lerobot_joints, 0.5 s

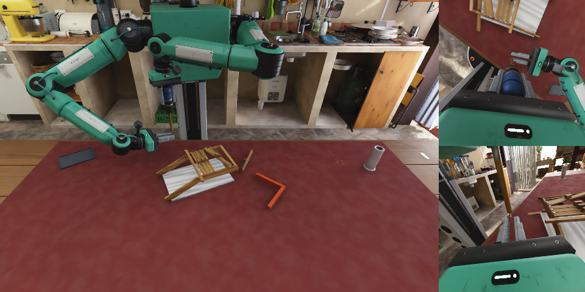R joints 32 65 -78 113 -31 52 -117, 313 -155 115, -29 94 -16, 96 29 0, 12. L joints 87 -6 -86 113 -91 95 136, 311 -146 289, 0 -1 -100, 29 -96 1, 36. Torso joints 687. Base. Camera 1194 -165 700, -77 21 -60, 25 97 1
{"right_j1.pos": 31.8, "right_j2.pos": 65.2, "right_j3.pos": -77.9, "right_j4.pos": 112.5, "right_j5.pos": -30.8, "right_j6.pos": 52.2, "right_j7.pos": -117.4, "right_grip.pos": 10, "left_j1.pos": 87.0, "left_j2.pos": -5.6, "left_j3.pos": -86.1, "left_j4.pos": 113.0, "left_j5.pos": -91.4, "left_j6.pos": 95.0, "left_j7.pos": 135.5, "left_grip.pos": 33, "t1.pos": 686.7, "forward.pos": 0.0, "left.pos": 0.0, "turn_left.pos": 0.0}

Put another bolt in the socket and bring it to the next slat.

{"right_j1.pos": 31.8, "right_j2.pos": 65.2, "right_j3.pos": -77.9, "right_j4.pos": 112.5, "right_j5.pos": -30.8, "right_j6.pos": 52.2, "right_j7.pos": -117.4, "right_grip.pos": 10, "left_j1.pos": 86.2, "left_j2.pos": -5.5, "left_j3.pos": -87.3, "left_j4.pos": 113.0, "left_j5.pos": -92.6, "left_j6.pos": 94.3, "left_j7.pos": 135.3, "left_grip.pos": 0, "t1.pos": 686.8, "forward.pos": 0.0, "left.pos": 0.0, "turn_left.pos": 0.0}
